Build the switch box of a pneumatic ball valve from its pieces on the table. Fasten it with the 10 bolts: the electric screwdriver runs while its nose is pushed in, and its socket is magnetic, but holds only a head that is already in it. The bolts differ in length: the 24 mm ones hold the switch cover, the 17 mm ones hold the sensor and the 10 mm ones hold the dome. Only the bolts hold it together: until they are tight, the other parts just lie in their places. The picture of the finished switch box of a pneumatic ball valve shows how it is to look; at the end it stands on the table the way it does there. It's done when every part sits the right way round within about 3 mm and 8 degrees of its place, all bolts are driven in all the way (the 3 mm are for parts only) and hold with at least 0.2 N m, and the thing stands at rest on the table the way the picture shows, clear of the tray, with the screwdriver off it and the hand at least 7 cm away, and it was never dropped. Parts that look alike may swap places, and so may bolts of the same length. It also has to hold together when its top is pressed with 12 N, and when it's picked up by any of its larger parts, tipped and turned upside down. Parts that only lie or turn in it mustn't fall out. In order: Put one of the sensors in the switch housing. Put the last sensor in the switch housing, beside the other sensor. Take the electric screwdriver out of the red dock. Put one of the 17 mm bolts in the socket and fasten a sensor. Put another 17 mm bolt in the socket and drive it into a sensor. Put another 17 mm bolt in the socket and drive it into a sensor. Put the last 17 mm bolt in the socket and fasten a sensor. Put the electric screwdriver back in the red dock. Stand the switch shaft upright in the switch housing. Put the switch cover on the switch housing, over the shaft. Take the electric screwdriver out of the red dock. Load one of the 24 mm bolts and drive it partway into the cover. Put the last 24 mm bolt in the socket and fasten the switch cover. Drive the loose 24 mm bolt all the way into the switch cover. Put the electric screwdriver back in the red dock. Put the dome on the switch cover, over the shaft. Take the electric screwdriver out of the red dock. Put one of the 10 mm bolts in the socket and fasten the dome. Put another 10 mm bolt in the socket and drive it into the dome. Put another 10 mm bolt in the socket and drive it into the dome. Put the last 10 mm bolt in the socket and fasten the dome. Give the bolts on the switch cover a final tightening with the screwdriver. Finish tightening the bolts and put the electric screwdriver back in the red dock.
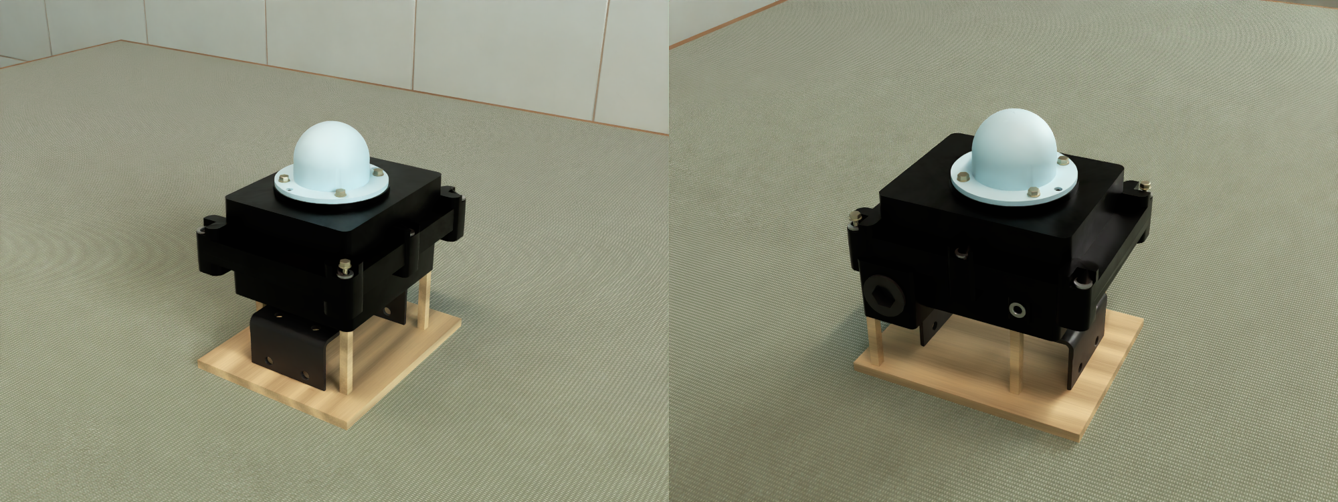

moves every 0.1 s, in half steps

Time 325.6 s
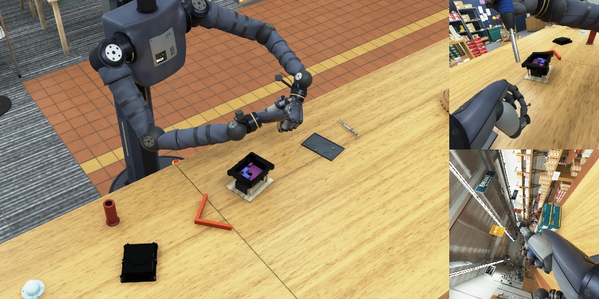C542 R550764621547451573587508451000t570593580i521538576m506531567r489530566l472541575e431808611 L549830648453588488491509599000t518460605i519447607m507455563r490457556l478458551e539781749

R504496498501514506500 L503492492496474524500
R504498498499514507500 L504492494495476527500
R504496498499514507500 L505494496494478529500
R505496497502516508500 L504494494494480529500
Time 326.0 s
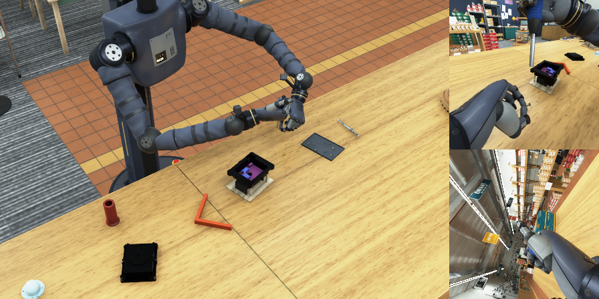C542 R551763620557453568580513442000t570593580i521538576m505531567r489530566l472541575e428807607 L550829646439575475472509596000t518460605i519447607m507455563r490457556l478458551e538783751

R506496499502514508500 L501494493494480529500
R505498497501514506500 L503492492495478531500e492508506
R505498497499514507500 L501494493495478531500
R504498500499514507500 L501494493494478529500
